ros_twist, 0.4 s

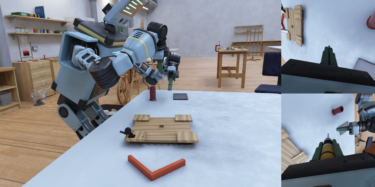R 470 -152 249, -3 54 -84, 1 84 54, 30. L 482 27 100, -1 -58 -82, -9 81 -58, 2. Base. Camera 695 -1209 385, -30 92 -24, 95 30 -4

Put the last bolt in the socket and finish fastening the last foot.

right_twist: {linear: {x: 0.000, y: 0.000, z: 0.000}, angular: {x: 0.00, y: -0.01, z: 0.00}}
right_gripper: {position: 0.000}
left_twist: {linear: {x: -0.014, y: -0.093, z: 0.021}, angular: {x: -0.26, y: 1.06, z: 1.31}}
left_gripper: {position: 0.000}
cmd_vel: {linear: {x: 0.000, y: 0.000}, angular: {z: 0.000}}
